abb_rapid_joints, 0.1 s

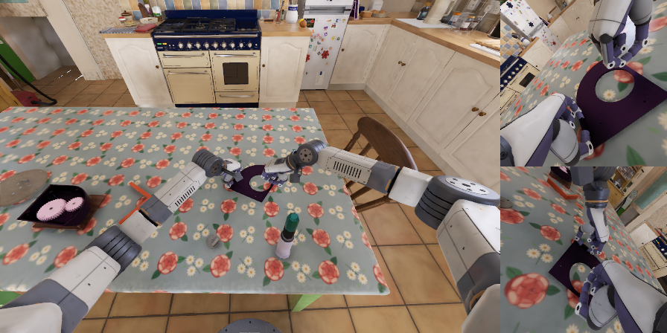R joints 66 35 -84 80 87 -44 -25, 595 -87 787, -1 0 -100, 43 90 0, 0, tips 18 38 102, 20 51 102, 6 43 71, -10 40 63, -21 40 57. L joints 39 18 -45 81 33 -62 9, 628 69 760, 0 0 -100, -87 50 0, 9, tips 17 -31 106, 18 -64 107, 6 -45 62, -10 -44 56, -22 -42 51. Torso joints 670. Base. Camera 130 0 1381, 69 0 -73, 0 -100 0
T_ROB_R: MoveAbsJ [65.6,34.6,-84.3,80.3,87.0,-44.2,-25.5], vmax, fine, tool0;
T_ROB_R: g_MoveTo 0.0;
T_ROB_R: Set_thumb [18.1,38.2,102.1];
T_ROB_R: Set_index [20.1,50.6,101.8];
T_ROB_R: Set_middle [6.1,43.1,71.4];
T_ROB_R: Set_ring [-9.7,39.9,63.4];
T_ROB_R: Set_little [-21.5,39.5,57.3];
T_ROB_L: MoveAbsJ [38.6,18.4,-44.6,80.5,32.8,-61.7,9.1], vmax, fine, tool0;
T_ROB_L: g_MoveTo 9.1;
T_ROB_L: Set_thumb [17.0,-30.5,106.4];
T_ROB_L: Set_index [17.9,-64.2,107.4];
T_ROB_L: Set_middle [6.4,-44.9,62.5];
T_ROB_L: Set_ring [-9.9,-43.5,55.7];
T_ROB_L: Set_little [-21.6,-42.1,51.2];
Set_torso [669.7];
Set_base [0.0,0.0,0.0];

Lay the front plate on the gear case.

T_ROB_R: MoveAbsJ [65.2,34.4,-84.3,79.8,86.8,-43.7,-25.7], vmax, fine, tool0;
T_ROB_R: g_MoveTo 2.8;
T_ROB_R: Set_thumb [17.7,32.3,105.9];
T_ROB_R: Set_index [17.9,61.6,107.5];
T_ROB_R: Set_middle [6.1,43.1,73.8];
T_ROB_R: Set_ring [-9.7,39.9,65.4];
T_ROB_R: Set_little [-21.4,39.1,59.3];
T_ROB_L: MoveAbsJ [38.6,18.3,-44.6,80.2,32.8,-61.5,9.0], vmax, fine, tool0;
T_ROB_L: g_MoveTo 0.0;
T_ROB_L: Set_thumb [18.7,-47.0,97.5];
T_ROB_L: Set_index [20.6,-48.3,98.4];
T_ROB_L: Set_middle [6.4,-45.0,62.4];
T_ROB_L: Set_ring [-9.9,-43.5,56.4];
T_ROB_L: Set_little [-21.2,-41.3,52.0];
Set_base [0.0,0.1,0.0];
